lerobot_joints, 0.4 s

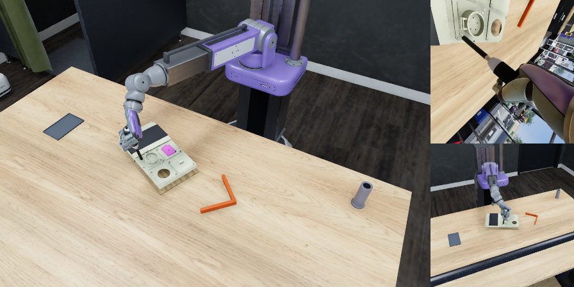R joints 13 96 185 32 -53 -136, 869 -129 183, 82 -35 -45, 16 90 -41, 0, tips 36 65 102, 19 31 74, 5 29 74, -8 26 70, -18 29 64. Torso joints 520. Base. Camera 1409 559 1021, -61 -35 -71, -50 87 1
{"j1.pos": 13.4, "j2.pos": 96.1, "j3.pos": 185.3, "j4.pos": 31.9, "j5.pos": -52.6, "j6.pos": -136.1, "grip.pos": 0, "thumb_x.pos": 36.2, "thumb_y.pos": 65.1, "thumb_z.pos": 101.9, "index_x.pos": 19.1, "index_y.pos": 31.4, "index_z.pos": 73.7, "middle_x.pos": 5.5, "middle_y.pos": 28.6, "middle_z.pos": 74.2, "ring_x.pos": -7.7, "ring_y.pos": 25.9, "ring_z.pos": 69.7, "little_x.pos": -18.1, "little_y.pos": 29.1, "little_z.pos": 64.3, "t1.pos": 520.1, "forward.pos": 0.0, "left.pos": 0.0, "turn_left.pos": 0.0}

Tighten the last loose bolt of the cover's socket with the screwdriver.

{"j1.pos": 13.4, "j2.pos": 96.0, "j3.pos": 182.4, "j4.pos": 31.7, "j5.pos": -52.3, "j6.pos": -136.3, "grip.pos": 0, "thumb_x.pos": 33.9, "thumb_y.pos": 67.8, "thumb_z.pos": 100.3, "index_x.pos": 19.9, "index_y.pos": 31.5, "index_z.pos": 56.8, "middle_x.pos": 5.5, "middle_y.pos": 28.6, "middle_z.pos": 74.1, "ring_x.pos": -7.9, "ring_y.pos": 25.6, "ring_z.pos": 68.5, "little_x.pos": -15.0, "little_y.pos": 30.2, "little_z.pos": 61.5, "t1.pos": 519.9, "forward.pos": 0.0, "left.pos": 0.0, "turn_left.pos": 0.0}
